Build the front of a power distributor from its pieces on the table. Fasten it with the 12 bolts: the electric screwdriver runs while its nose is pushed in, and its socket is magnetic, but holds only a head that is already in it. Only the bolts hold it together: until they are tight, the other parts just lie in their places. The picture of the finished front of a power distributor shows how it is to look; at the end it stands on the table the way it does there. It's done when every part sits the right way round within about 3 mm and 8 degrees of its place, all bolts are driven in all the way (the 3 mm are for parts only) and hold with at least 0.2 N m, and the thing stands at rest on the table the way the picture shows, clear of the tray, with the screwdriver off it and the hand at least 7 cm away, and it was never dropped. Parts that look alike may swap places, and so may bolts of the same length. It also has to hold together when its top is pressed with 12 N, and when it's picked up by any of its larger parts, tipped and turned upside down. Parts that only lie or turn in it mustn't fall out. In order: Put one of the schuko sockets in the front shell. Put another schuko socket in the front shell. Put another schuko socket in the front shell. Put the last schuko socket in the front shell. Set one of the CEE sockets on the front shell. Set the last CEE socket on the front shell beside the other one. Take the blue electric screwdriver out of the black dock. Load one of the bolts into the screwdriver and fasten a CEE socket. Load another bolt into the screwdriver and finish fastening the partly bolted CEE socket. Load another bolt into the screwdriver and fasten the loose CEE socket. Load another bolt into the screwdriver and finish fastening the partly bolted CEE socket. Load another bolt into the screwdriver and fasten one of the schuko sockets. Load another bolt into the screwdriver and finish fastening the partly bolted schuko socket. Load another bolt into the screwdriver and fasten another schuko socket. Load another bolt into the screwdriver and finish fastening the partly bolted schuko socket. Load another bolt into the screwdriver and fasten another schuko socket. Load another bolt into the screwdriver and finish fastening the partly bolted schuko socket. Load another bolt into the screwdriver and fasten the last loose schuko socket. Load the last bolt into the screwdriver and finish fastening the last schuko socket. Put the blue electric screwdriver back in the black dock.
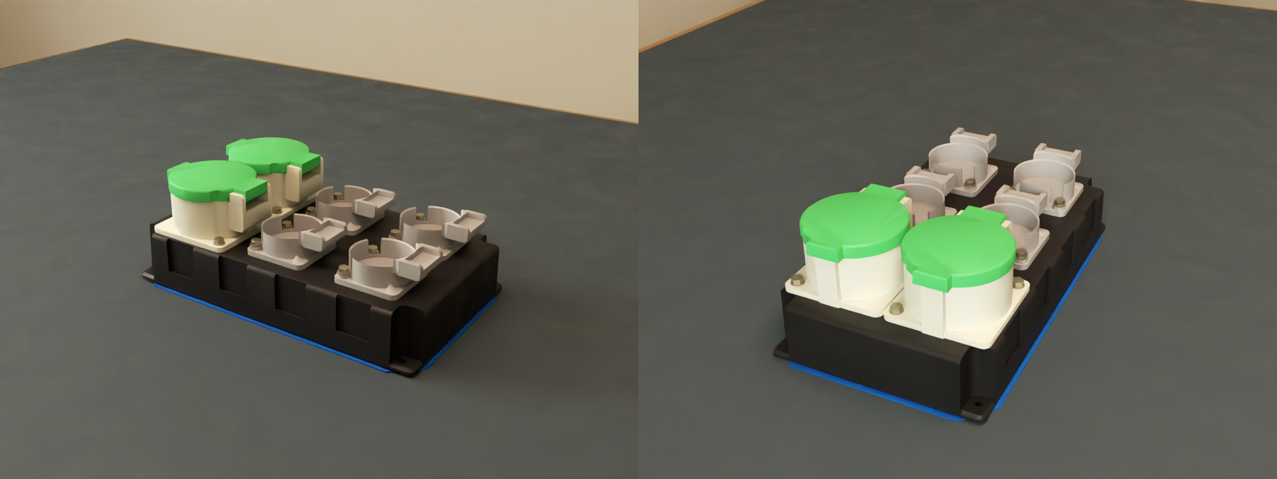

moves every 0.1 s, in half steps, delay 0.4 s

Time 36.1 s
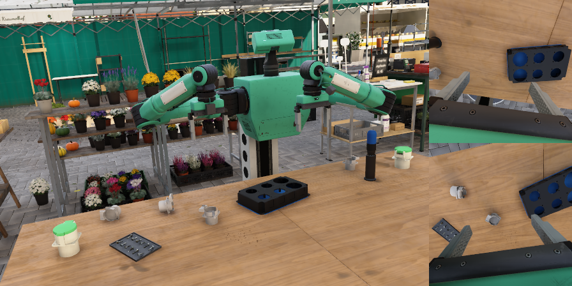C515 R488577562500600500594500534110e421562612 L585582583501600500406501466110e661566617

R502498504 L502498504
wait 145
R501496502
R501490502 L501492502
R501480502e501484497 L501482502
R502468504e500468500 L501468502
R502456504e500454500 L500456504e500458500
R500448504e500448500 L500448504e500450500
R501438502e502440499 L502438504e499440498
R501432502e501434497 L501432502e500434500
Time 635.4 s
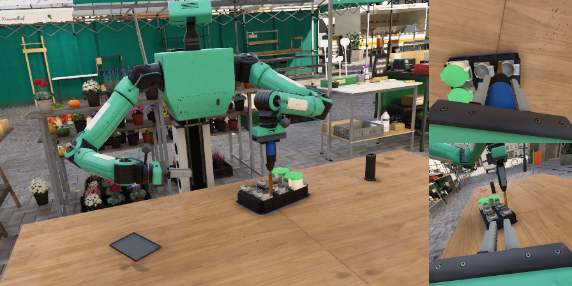C515 R470602540596515525525500403012e354593595 L540601553501600498406500466036e599568623

L575432536
L581438540
L585448542
L587460546e542474568
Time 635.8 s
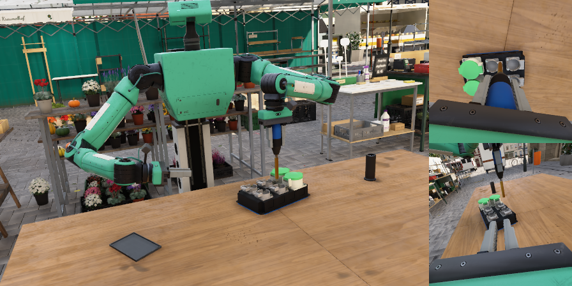C515 R470602540596515525525500403012e354593595 L548587557501600497406500466036e608553625

L591472548
L593482549
L593490549
L592494547
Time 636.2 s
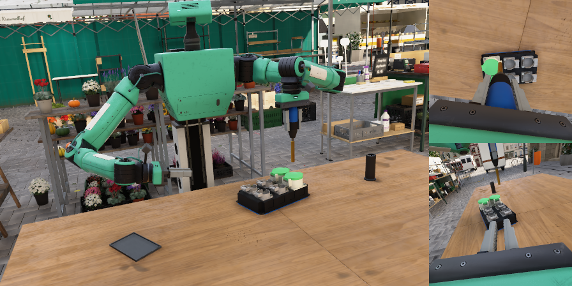C515 R470602540596515525525500403012e354593595 L565576565501600497406500466036e618544637

L592496547e522486577
L592496547
L593496549
L593498549
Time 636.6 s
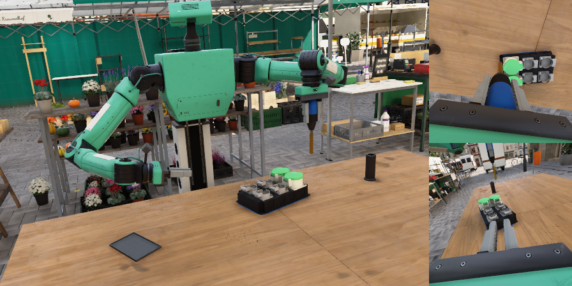C515 R470602540596515525525500403012e354594595 L584573574500600498406500466036e626540653

L592498547
L592498547
L592500547
L593502549e500484555
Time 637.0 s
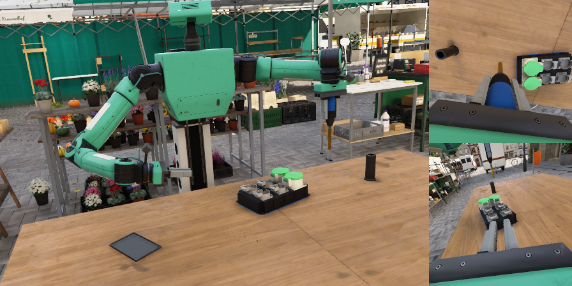C515 R470602540596515525525500403012e354594595 L604573584500600498406500466036e630538670

L595506548
L592510547
L589516545
L585518542
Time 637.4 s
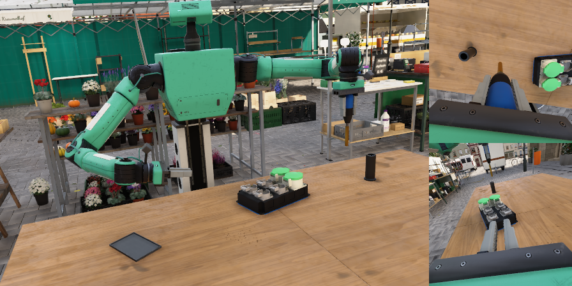C515 R470602540596515525525500403012e354594595 L624574593500600498406499466036e631536685

L570524536
L541528525
L517524514
L503510505
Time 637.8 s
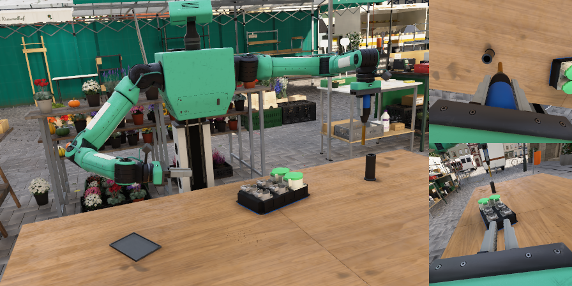C515 R470602540596516525525500403012e355593595 L643577603500600498406499466036e630533695

hold
hold
hold
hold
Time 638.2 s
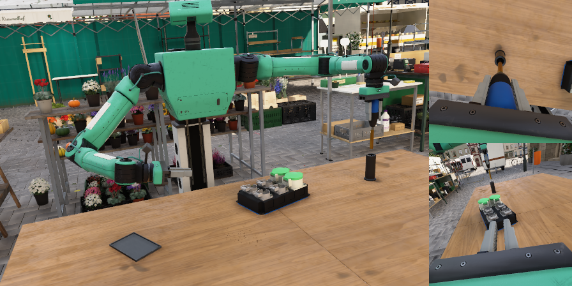C515 R470602540596516525525500403012e355593595 L652583607500600498406500466036e630533699

hold
hold
hold
L496496502
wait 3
L496508502
L496524502
L496542502
L496550502
L497554504
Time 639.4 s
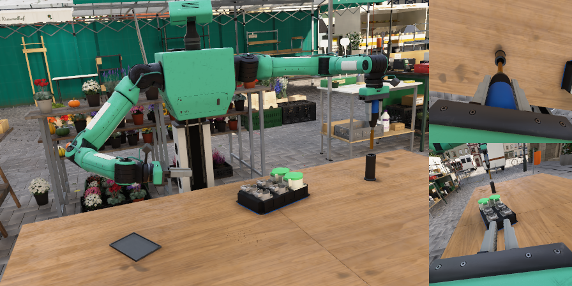C515 R470602540596516525525500403012e355593595 L651583607501600498406500466036e630533699

L499552503
L498552501
L498552501
L496546502
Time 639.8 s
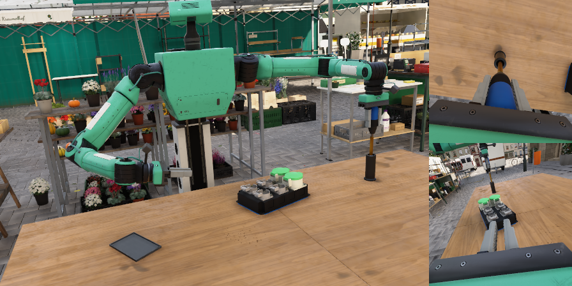C515 R470602540596516525525500403012e355593595 L651591607500600498406500466036e630534699

L496538502
L496526502499502498500
L498518501
L498508501
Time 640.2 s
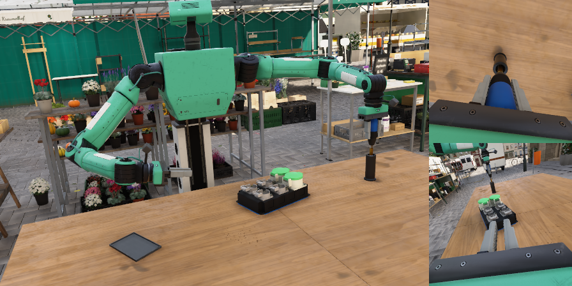C515 R470602540596516525525500403012e355593595 L651604607501600498406500466036e630537699

hold
hold
hold
hold
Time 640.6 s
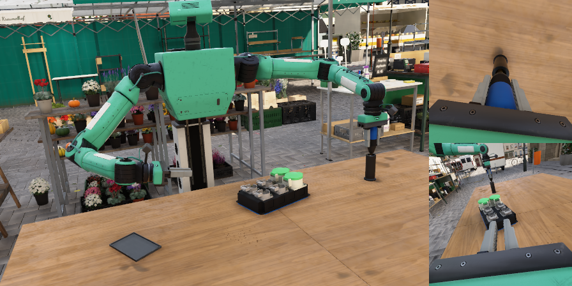C515 R470602540596516525525500403012e355593595 L651611607501600498406500467036e630538698

L496496502
L496500502
L496506502
L498508501
L498508501
L498506501
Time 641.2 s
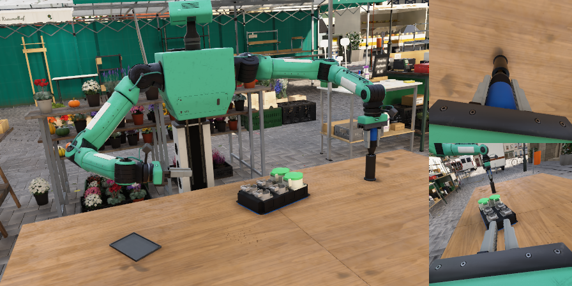C515 R470602540596516525525500403012e355593595 L651612607501600498406500467036e630538698

L497508504
L497508504
hold
hold
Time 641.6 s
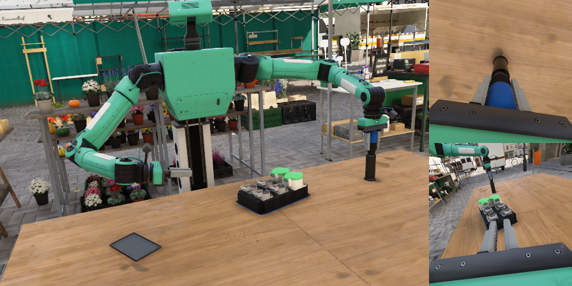C515 R470602540596516525525500403012e355593595 L651614607501600498406500467036e630539698

hold
hold
hold
hold
hold
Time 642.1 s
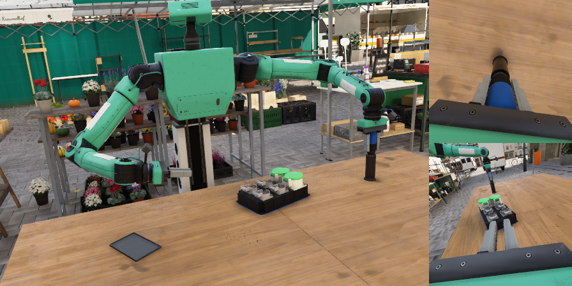C515 R470602540596515525525500403012e355593595 L651615607501600497406500467036e630540697

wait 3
L499502503502500499528
L499504503
hold
L498504501
hold
L498496501
L498482501
L498464501
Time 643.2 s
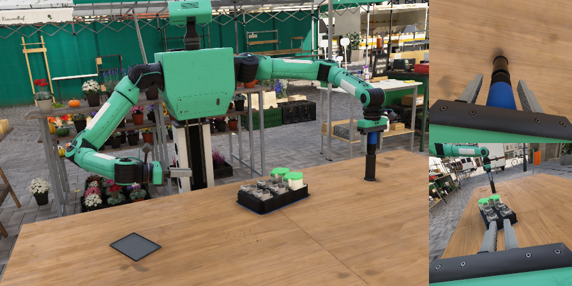C515 R470602540596515525525500403012e355593595 L651615607501600498406501467064e630540697

L496452502
L496450502
L498452501
L498450501
L496442502
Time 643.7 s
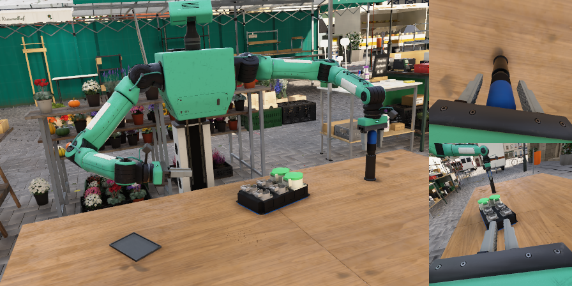C515 R470602540596516525525500403012e355593595 L651612607501600498406501467064e630539698

L496430502
L499420503
L498426501
L498444501
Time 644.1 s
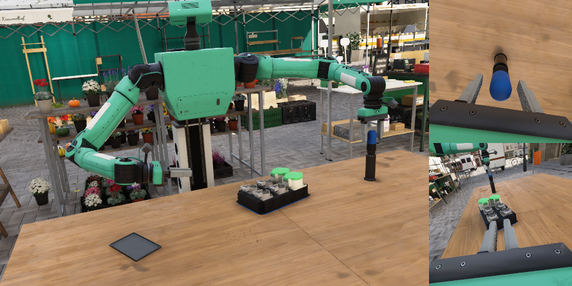C515 R470602540596515525525500403012e355593595 L651602607501600498406501467064e630537699

L498466501
hold
hold
hold
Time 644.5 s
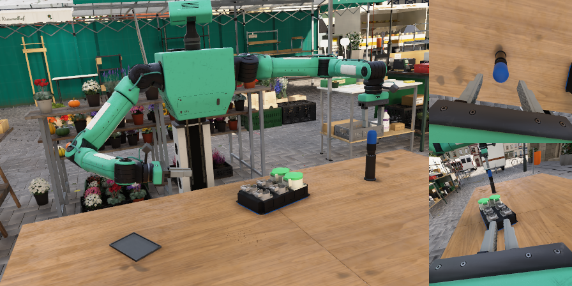C515 R470602540596515525525500403012e355593595 L651588607501600498406501467064e630534700

hold
hold
hold
hold
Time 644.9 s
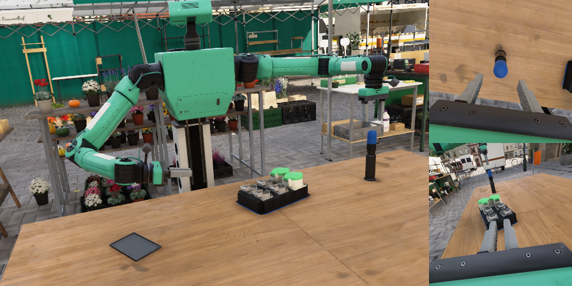C515 R470602540596515525525500403012e355593595 L651584607501600498406501467064e630534699

hold
hold
hold
hold
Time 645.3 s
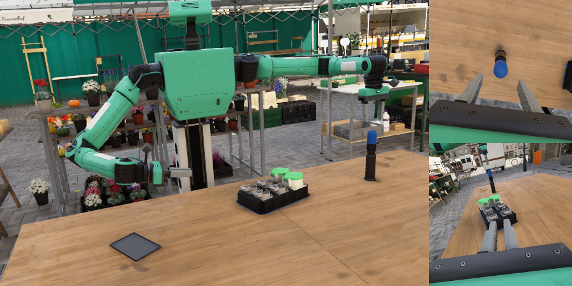C515 R470602540596515525525500403012e355593595 L651584607501600498406501467064e630534699

hold
hold
hold
hold
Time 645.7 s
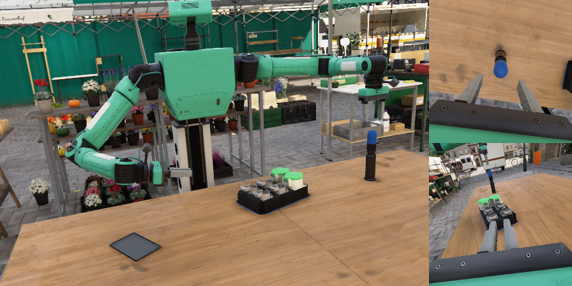C515 R470602540596515525525500403012e355593595 L651584607501600498406501467064e630534699

done
